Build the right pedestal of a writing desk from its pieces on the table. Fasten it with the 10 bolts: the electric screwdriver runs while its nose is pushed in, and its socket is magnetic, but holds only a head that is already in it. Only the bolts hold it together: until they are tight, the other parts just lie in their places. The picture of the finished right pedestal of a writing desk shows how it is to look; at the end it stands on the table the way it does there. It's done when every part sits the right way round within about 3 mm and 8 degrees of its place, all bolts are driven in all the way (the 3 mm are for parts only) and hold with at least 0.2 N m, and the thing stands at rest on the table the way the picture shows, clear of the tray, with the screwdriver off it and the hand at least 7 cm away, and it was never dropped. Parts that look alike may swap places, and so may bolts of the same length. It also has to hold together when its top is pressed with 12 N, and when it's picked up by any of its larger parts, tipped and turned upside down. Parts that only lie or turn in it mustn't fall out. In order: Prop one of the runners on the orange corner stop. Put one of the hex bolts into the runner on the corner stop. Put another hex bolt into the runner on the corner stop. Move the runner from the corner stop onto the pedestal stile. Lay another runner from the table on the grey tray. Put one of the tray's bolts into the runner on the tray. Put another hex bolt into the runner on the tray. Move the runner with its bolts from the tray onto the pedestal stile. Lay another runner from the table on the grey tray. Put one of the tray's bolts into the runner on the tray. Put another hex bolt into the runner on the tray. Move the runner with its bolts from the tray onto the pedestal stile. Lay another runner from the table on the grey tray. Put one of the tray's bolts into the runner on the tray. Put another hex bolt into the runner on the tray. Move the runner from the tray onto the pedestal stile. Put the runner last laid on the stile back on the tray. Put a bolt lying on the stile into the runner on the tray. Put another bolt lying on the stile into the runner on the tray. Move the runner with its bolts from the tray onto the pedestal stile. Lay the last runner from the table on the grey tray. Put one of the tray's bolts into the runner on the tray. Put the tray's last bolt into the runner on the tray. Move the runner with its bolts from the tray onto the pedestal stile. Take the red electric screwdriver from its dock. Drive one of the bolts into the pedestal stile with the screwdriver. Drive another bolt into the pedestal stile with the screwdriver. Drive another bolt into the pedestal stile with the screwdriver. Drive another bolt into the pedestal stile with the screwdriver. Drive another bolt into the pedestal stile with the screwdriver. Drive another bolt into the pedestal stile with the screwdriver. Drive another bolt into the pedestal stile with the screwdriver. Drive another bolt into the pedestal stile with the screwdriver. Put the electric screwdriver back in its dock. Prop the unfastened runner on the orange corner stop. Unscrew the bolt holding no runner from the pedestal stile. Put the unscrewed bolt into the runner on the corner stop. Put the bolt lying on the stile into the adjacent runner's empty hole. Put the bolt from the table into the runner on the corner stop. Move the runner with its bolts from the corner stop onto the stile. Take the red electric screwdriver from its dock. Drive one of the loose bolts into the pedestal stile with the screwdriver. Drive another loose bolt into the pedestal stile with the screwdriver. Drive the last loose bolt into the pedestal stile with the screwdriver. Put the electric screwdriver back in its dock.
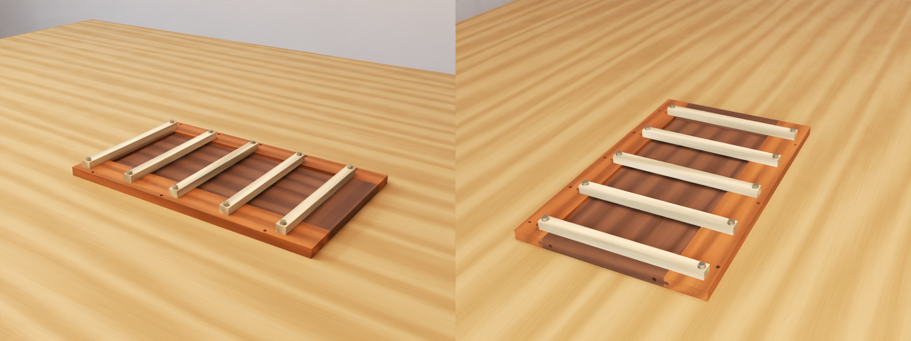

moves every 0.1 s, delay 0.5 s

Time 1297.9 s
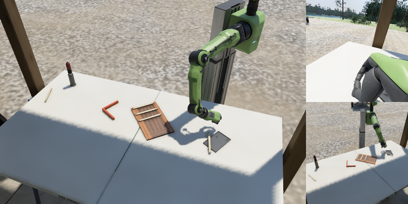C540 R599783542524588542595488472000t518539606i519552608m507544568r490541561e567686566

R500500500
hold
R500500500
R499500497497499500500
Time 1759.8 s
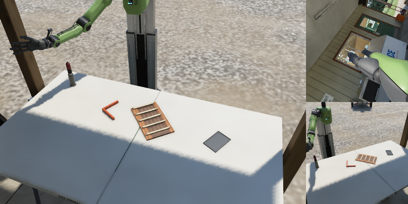C540 R320679594516474405401498484049t569587586i534646593m506657598r477648593e376694705

R514504540496490514500
R515503541497489514500
R515503542499488514500
R514504543500488514500
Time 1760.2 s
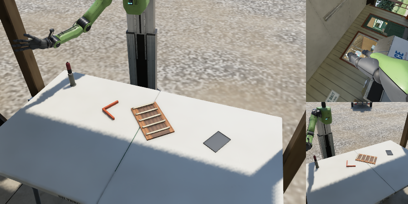C540 R323680604526471408404484478049t569587586i534646593m506657598r477648593e373699716

R513510542501488513500
R512517541503488511500
R511525537505489507500
R510532533507491503500
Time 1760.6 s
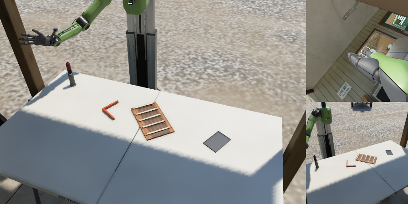C540 R329681622546475415414463465049t569587586i534646593m506657598r477648593e366700733

R508538528508494499500
R507542524509497496500
R506545520509500494500
R504546516509502493500
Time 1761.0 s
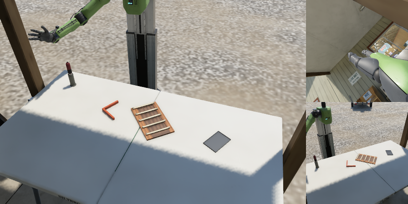C540 R335687640563488424429450450049t569587586i534646593m506657598r477648593e361697747

R503548513510505491500
R504549510510507490500
R503549508509508490500
R501548507509509490500
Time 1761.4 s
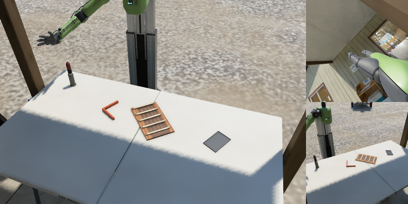C540 R338703650568494427432458440049t569587586i534646593m506657598r477648593e362698754

R501543505509509491500
R501537502508508492500
R500530501506507493500
R500523500505506495500
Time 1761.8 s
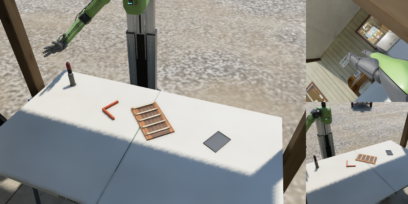C540 R340726656562496421423478440049t569587586i534646593m506657598r477648593e369706759

R500514500504503497500
hold
R500501500500500500500
R500500500
